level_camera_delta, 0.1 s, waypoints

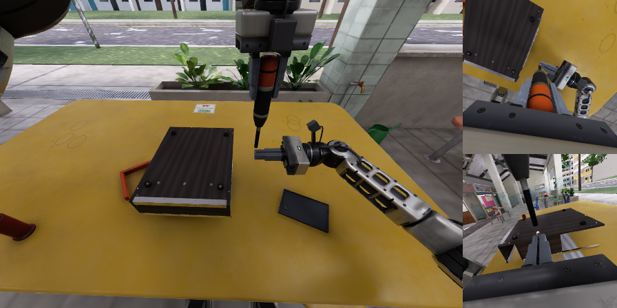R 78 313 310, -100 6 5, 5 0 100, 2. L 66 131 310, 1 100 1, 99 -1 16, 34. Base. Head 0 45. Camera 488, 0 71 71, 100 0 0

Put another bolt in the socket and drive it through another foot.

R499499500500500499498 L500498500500500500490 B500500500 E501500
